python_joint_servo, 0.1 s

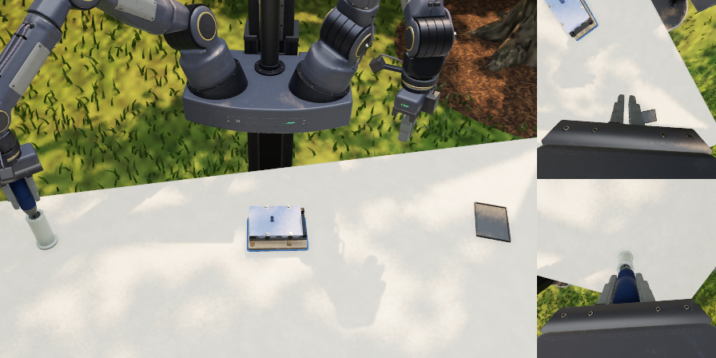R joints 26 44 -7 64 -14 63 -62, 523 -502 147, -1 0 -100, 60 -80 0, 32. L joints -38 15 -53 107 -9 59 50, 393 309 260, 0 0 -100, -86 51 0, 7. Torso joints 529. Base. Camera 1233 56 920, -72 -3 -69, -5 100 0
right.servo_j([0.456, 0.766, -0.119, 1.110, -0.252, 1.102, -1.080])
right.gripper.move(0.032)
left.servo_j([-0.659, 0.260, -0.932, 1.874, -0.155, 1.027, 0.871])
left.gripper.move(0.007)
torso.move(0.529)
base.move(0.000, 0.000, 0.000)

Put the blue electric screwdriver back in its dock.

right.servo_j([0.457, 0.769, -0.119, 1.115, -0.254, 1.092, -1.079])
right.gripper.move(0.000)
left.gripper.move(0.009)
